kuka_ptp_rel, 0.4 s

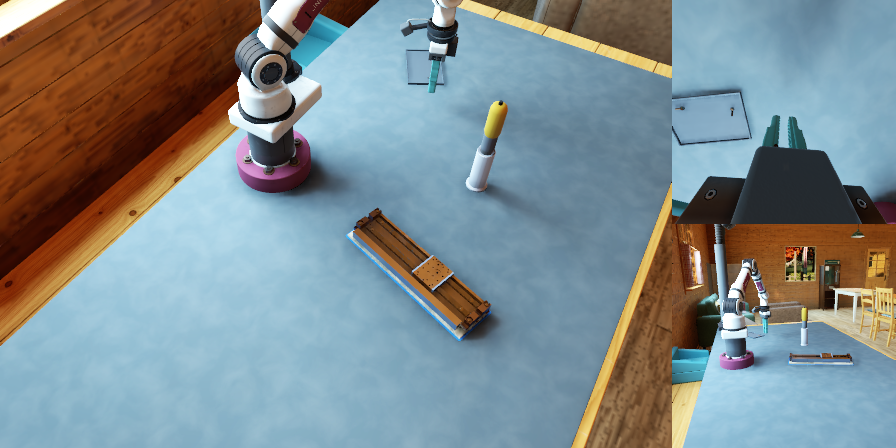R joints -63 45 92 -14 51 30, 201 396 57, 1 -1 -100, 35 -94 1, 11. Camera 606 -670 946, -33 51 -80, 84 55 0

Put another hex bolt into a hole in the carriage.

PTP_REL {A1 -6.80, A2 9.56, A3 -16.00, A4 -2.61, A5 7.93, A6 12.02}
